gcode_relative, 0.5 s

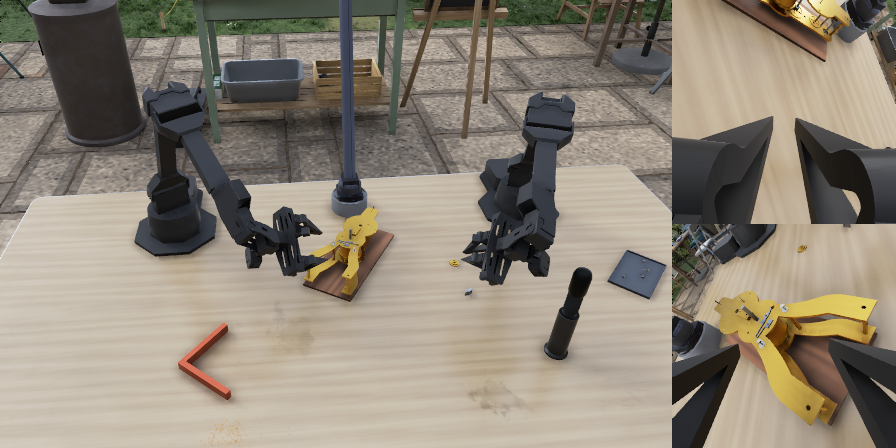R 304 -109 114, -37 75 -55, 89 11 -44, 66. L 386 209 127, -59 -37 -71, -80 39 46, 16. Camera 1282 -183 918, -79 9 -60, 11 99 0

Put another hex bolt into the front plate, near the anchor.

T2 G91 G1 X5.8 Y110.6 Z-13.6 A20.6 B-5.2 C10.5 S14.2
